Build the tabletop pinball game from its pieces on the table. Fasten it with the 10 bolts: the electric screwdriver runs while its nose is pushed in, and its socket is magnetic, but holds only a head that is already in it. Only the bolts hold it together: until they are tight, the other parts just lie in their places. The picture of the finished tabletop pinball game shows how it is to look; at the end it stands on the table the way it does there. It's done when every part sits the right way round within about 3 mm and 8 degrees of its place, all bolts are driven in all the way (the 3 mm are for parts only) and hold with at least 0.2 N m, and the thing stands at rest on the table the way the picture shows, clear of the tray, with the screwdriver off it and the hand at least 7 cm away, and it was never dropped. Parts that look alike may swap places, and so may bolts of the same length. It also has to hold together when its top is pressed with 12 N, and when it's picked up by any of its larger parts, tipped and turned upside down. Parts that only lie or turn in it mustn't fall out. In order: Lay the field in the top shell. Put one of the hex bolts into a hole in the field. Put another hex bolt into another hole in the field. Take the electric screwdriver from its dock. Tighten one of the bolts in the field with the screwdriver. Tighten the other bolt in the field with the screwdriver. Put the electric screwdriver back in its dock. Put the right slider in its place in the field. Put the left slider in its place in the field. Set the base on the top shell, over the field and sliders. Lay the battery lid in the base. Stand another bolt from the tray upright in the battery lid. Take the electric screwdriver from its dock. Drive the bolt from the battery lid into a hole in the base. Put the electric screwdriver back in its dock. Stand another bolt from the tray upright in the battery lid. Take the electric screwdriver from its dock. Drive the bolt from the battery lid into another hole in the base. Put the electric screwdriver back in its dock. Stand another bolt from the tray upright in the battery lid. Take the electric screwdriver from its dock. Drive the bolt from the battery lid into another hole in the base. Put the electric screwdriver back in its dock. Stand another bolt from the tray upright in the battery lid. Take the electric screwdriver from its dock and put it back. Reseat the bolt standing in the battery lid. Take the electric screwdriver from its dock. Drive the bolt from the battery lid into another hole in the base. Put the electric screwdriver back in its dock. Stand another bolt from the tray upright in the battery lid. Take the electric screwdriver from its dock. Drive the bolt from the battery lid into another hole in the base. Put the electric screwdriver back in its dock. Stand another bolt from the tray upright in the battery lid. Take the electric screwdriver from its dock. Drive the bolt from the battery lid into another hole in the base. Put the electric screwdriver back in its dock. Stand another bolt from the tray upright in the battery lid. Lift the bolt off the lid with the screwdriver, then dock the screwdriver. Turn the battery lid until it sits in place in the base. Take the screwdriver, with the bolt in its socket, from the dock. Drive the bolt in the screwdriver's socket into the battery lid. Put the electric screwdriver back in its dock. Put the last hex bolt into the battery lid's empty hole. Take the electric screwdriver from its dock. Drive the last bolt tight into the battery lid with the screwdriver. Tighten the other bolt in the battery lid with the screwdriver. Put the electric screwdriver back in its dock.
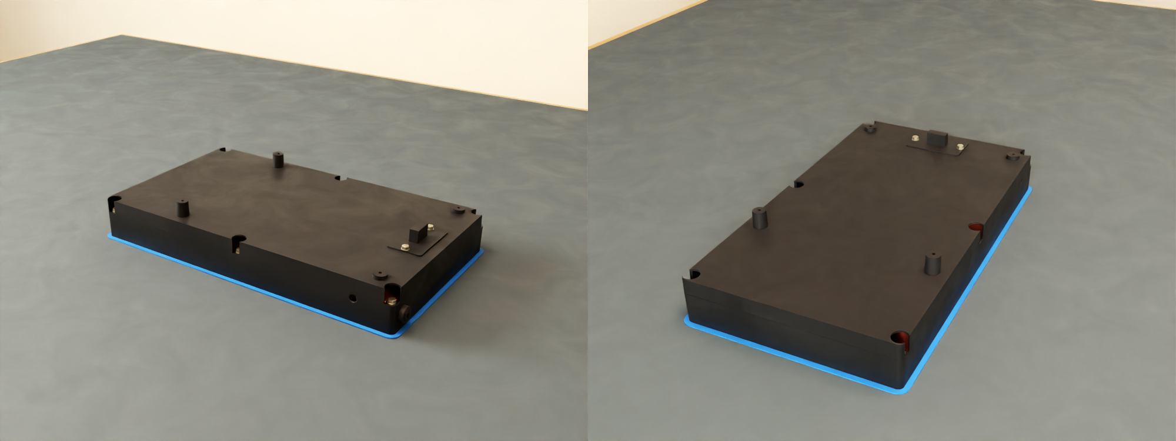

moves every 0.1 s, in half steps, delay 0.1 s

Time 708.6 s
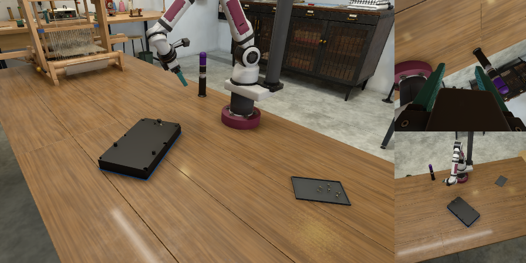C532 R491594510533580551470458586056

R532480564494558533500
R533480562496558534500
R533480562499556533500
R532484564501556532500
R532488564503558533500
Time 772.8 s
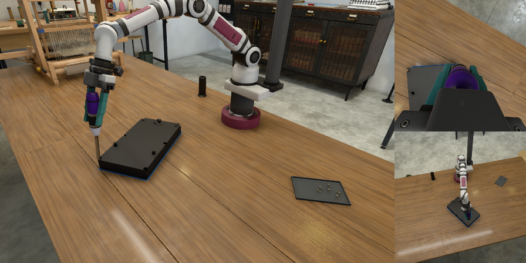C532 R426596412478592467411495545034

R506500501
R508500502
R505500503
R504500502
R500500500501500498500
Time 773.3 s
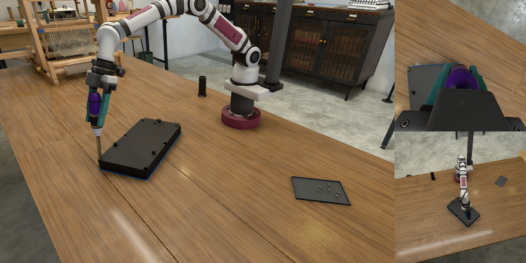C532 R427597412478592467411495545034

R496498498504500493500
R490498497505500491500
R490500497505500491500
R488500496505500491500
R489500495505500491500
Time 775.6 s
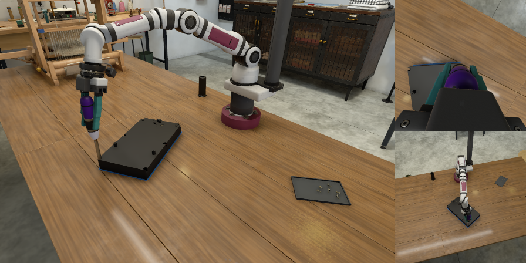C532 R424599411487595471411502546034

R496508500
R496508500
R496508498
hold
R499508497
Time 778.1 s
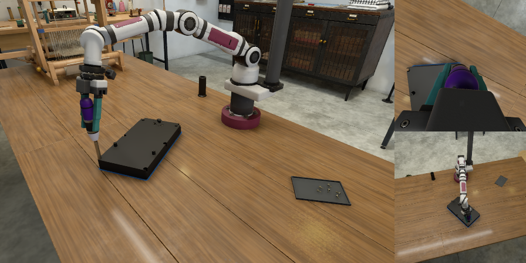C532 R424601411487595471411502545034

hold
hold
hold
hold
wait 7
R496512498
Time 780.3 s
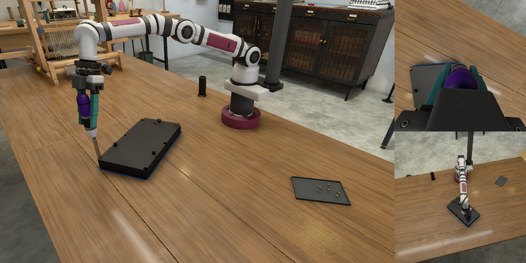C532 R423597411490596473411503545034

hold
hold
hold
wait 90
R500486504498502504500
R503470513497502505500
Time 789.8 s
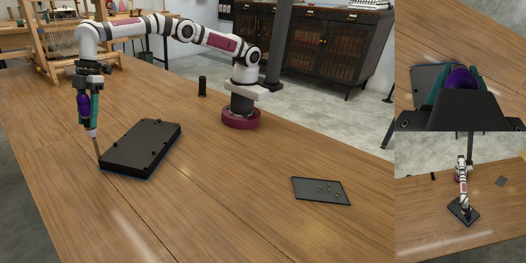C532 R423597411489596473411503546034

R499468542498512504500
R493480575499522502500
R494486596500528500500
R498486605501532498500
R502486602501534498500
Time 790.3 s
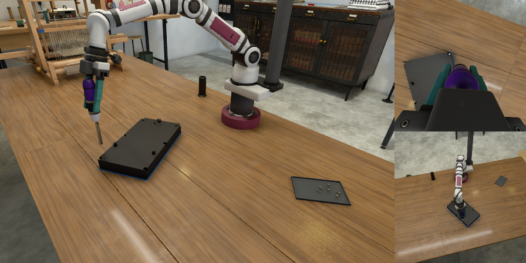C532 R422591428481594473420501560034

R505486599503534499500
R507484600503534499500
R509482601501534498500
R511482602502534496500
R511484605504534497500
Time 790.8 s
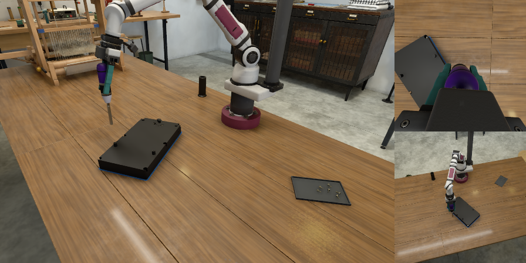C532 R424587455474594480444502583034

R514486604503534499500
R520486602501534498500
R524486598501536498500
R526488594503536499500
R529488596503536499500
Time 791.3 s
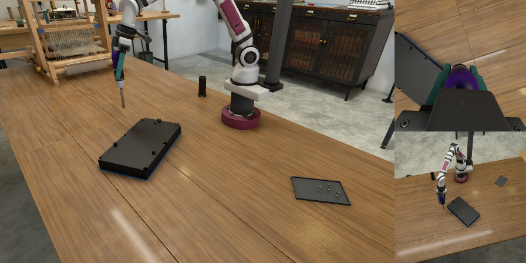C532 R430584483469594489473502596034

R533488598501536498500
R540488597501538498500
R546490595501538498500
R550490591502536496500
R554488588502538496500
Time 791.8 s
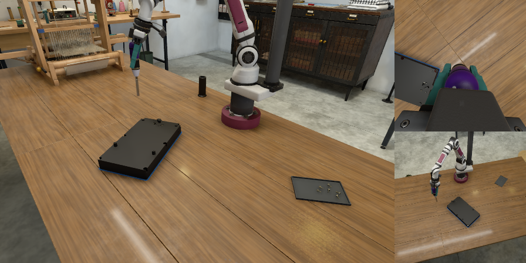C532 R441581509467595500507503600034

R554488584501538498500
R555490577501538498500
R559488578502540496500
R563484579504542497500
R567482575501542498500
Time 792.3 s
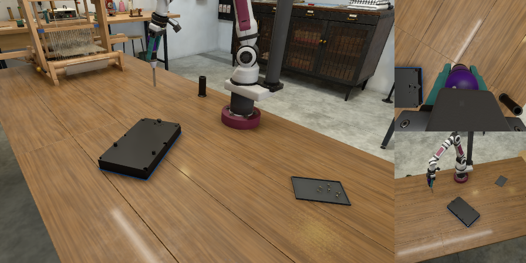C532 R457578531470595511542503591034

R572484571501542498500
R575484572501542498500
R579486574502542496500
R582488572502544496500
R584486568502546496500
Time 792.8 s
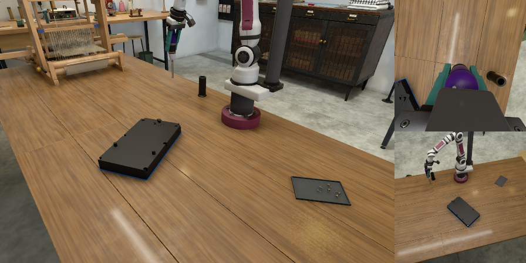C532 R478575550477595521574503568034

R587486563501546498500
R590486557501546498500
R589486550502548496500
R588486543502550496500
R577502533501544498500
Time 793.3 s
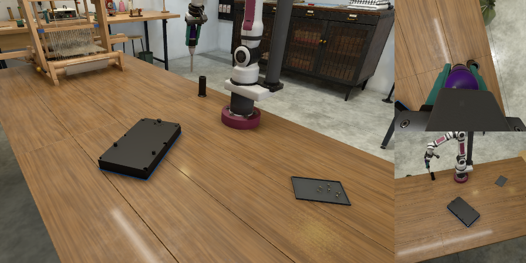C532 R502572564488595529595503530034

R561528522502532496500
R537544512500518496500
R513552505
R504564502501502498500
R503574499
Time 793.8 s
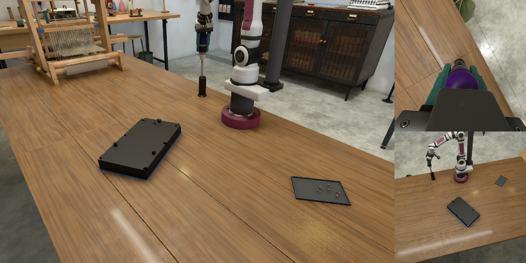C532 R513582568496595531599501510034

R502572496
R500562496
R501548498
R499536502
R499520502
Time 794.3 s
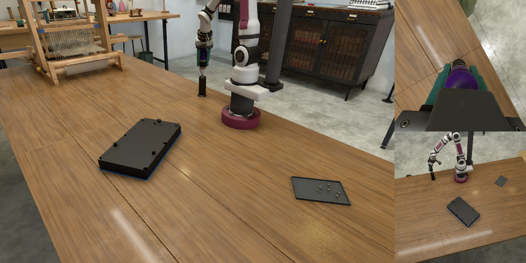C532 R514599568496595531599501510034

hold
hold
hold
R500498500
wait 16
R500504500
R499512502
R499516502
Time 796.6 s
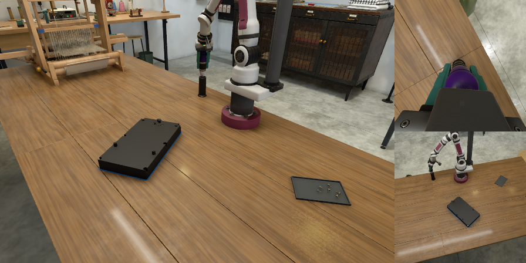C532 R514602568496595531599501510034

R500514500
R497508501
hold
hold
hold
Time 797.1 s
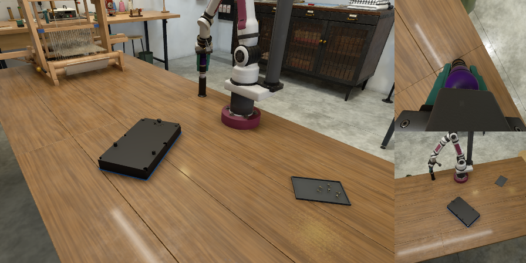C532 R514605568497595531599500510034

hold
hold
R498502504501500503518
hold
hold
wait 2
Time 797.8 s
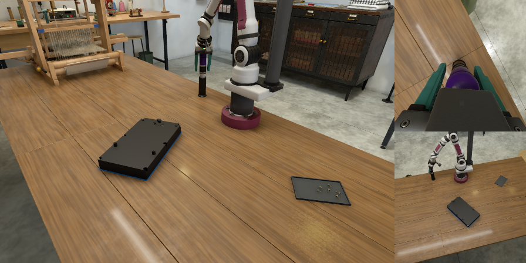C532 R514605569496595531599501510052

hold
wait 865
R500496496
R501486485
R502472470
R502456452
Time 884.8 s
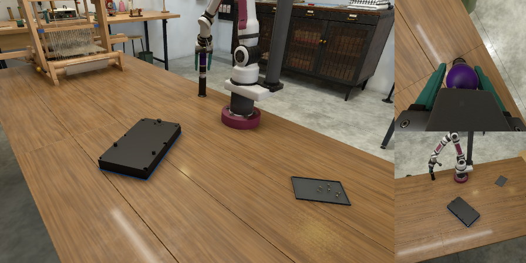C532 R514603566496595531599501510052

R498452438500496500500
R479460431499484497500
R458474429496470495460
R435494433496454495460
R420508437495446497460
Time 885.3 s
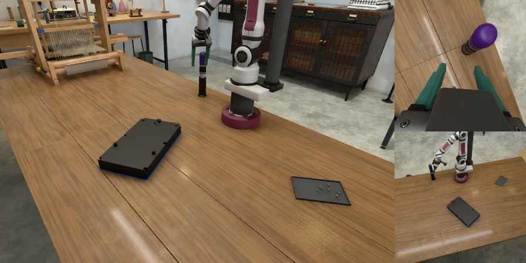C532 R508593549493595530597499526052

R419512434493444496462
R423512427496444495500
R424512420496444495500
R428510416495446497500
R434510414495448497500
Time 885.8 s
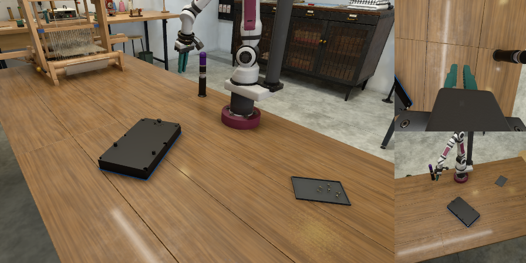C532 R487596530485596522571495570011

R441512414496448498500
R445514409496448498500
R449512406497450496500
R453510404497450496500
R458508402496450495500
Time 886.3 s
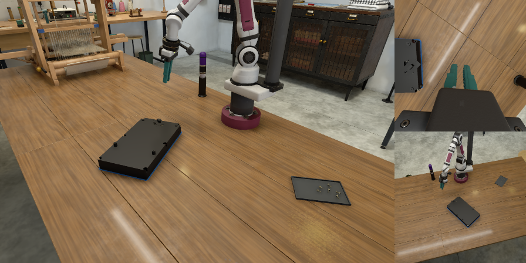C532 R471598507481597514532493594011

R465508401497452496500
R469510403497452496500
R472512402497452496500
R480512400497452496500
R493512395499452497500
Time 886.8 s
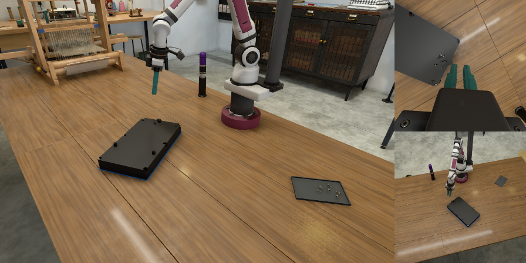C532 R462601481482598506488492599011

R509514395499452497500
R524516396497452496500
R530516398497450496500
R531514401499450497500
R532512402499452497500
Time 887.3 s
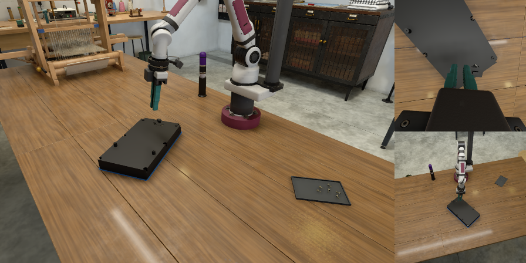C532 R466605453484599499446492584011

R537514402497452496500
R542516405497452496500
R552516412497454496500
R566514419497454496500
R577516425499456497500
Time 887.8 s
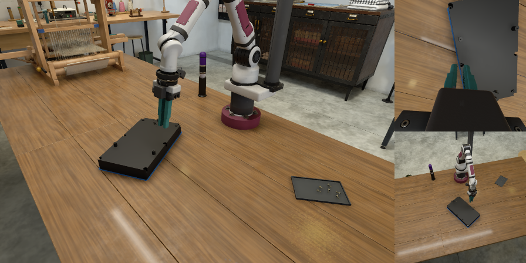C532 R478609428488599494415493553011

R583518430499458497500
R586520438497458496500
R586520443497458496500
R585516445499460497500
R586512445500460496500
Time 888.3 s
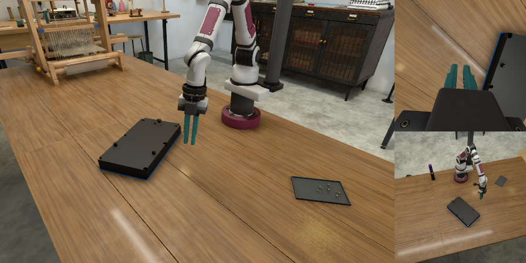C532 R500613410493599491402494516011

R591512450500460496500
R594514456500460496500
R595512459500458496500
R594512461500460496500
R593516463500460496500
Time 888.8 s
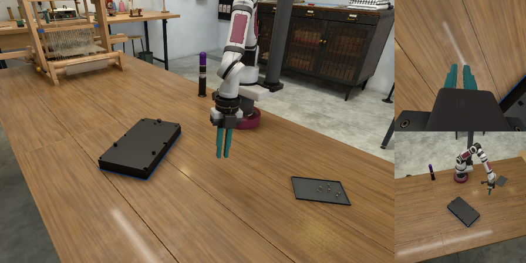C532 R524617397498600491402496479011

R595516463499460497500
R600516468499460497500
R601516473500460496500
R601516478500460496500
R600516480500460496500
